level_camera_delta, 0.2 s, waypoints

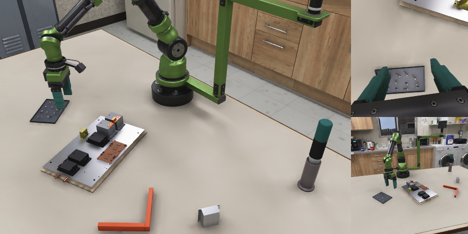R -399 671 1030, 0 100 0, -2 0 -100, 80. Camera 757, 0 59 81, 100 0 0

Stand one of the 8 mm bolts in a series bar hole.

R456501522500488501500
